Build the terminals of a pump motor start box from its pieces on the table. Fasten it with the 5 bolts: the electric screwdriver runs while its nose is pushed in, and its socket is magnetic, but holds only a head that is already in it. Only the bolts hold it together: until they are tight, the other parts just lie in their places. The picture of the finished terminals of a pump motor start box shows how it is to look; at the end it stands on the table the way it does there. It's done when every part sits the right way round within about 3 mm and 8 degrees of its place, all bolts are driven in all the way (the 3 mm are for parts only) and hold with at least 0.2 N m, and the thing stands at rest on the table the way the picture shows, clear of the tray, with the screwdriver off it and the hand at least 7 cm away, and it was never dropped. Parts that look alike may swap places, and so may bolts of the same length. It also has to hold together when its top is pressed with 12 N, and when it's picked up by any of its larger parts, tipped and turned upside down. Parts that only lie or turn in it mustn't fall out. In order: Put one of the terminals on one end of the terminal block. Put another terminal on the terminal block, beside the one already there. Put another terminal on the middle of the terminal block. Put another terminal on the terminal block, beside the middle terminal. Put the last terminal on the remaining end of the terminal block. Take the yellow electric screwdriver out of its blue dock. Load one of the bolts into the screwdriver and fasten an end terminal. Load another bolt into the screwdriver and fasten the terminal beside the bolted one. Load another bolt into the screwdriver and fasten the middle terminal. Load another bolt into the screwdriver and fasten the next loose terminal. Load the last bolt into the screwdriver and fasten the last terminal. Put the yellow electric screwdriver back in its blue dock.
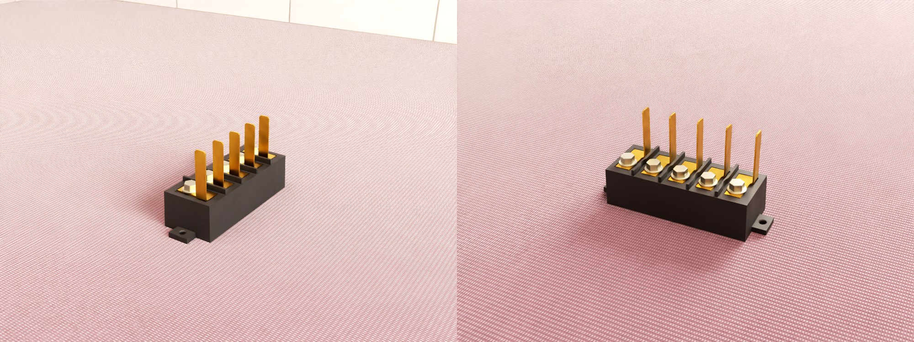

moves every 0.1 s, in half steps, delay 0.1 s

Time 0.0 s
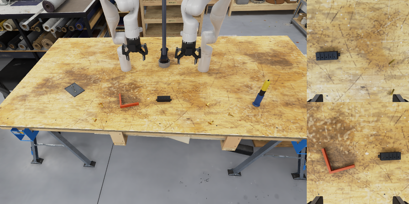C548 R464659482499600501600501491085e424572550 L539665475498600499599502490085e594573531

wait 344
R500500500500502500500 L498502500500498500500
R494504499500510500500 L494510500500490500500
R488508499500520500460 L486520501500480500473
R476512498500536500460 L474538502500466500500e471502494
R470514498500548500460 L464552503500452500500e452502498
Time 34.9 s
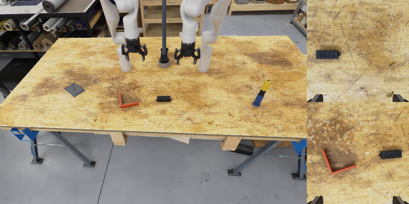C548 R461660482499600501597501476063e424572551 L536669475498600499600502504075e591574530

R464518497500554500460 L458560505500446500500e446502498
R468518497500554500479 L458560503498446500500e446504498
R464518497500556500500 L458562505498446500500e444506499
R464520497500556500500 L458566503498444500500e440508497
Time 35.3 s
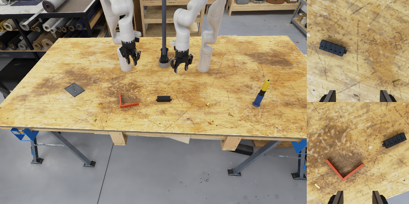C548 R455664482499600502583502445021e424572552 L529680476499600499593502538058e579575528

R462520497500556500500 L456568502498444500500e433512495
R462524497500558500500 L454572504500442502500e428516498
R462526497498562500500 L452576506500440502500e420520501
R461530495498564500500 L452580506498438500500e412524505
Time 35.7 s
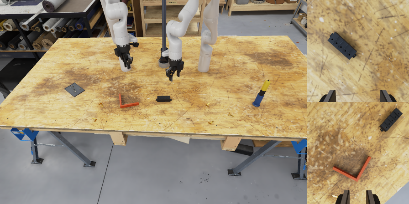C548 R446669481500600502548502412023e424571553 L519697477499600499565502576058e564579527

R457532495500566500500 L450584506498436500500e404532508
R455534494500568500500 L450586506498436500500e402538508
R457536495500568500500 L454582504498442500500
R458534497500568500500 L460574501498450500500
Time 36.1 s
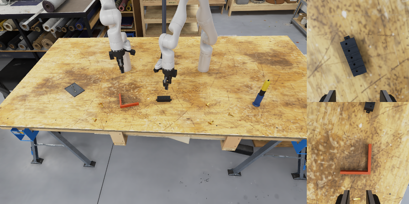C548 R439675480501600502507502400023e423572552 L510713479501600498530502595058e544586527

R456534498498568500500 L472556500498464502500e453530496
R456532498498568500500 L480536502498478502500
R458534497500568500500 L492516501498488502500
R456538498500570500500
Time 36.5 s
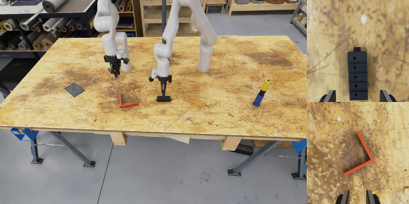C548 R430682479502600501458502409023e423572551 L505723479501600498506502600058e537591527

R453540496498572500500 L500500500500500500500
R454540498500572500500
R454542498500572500500e506506479
R454544498500572502500
